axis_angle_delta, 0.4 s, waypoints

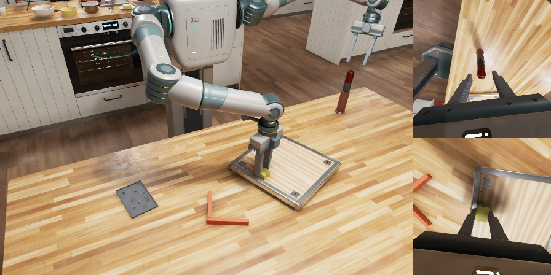R 622 -15 58, 0 -1 -100, -35 94 -1, 36. L 354 642 254, 18 -30 -94, 87 50 0, 60. Camera 1320 -554 820, -74 34 -58, 42 91 0

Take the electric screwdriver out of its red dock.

right position: -0.1 0.0 -0.2; rotation: -0.15 0.97 -0.19 0.2; gripper: 5.1
left position: 0.8 -1.8 -4.8; gripper: 5.0
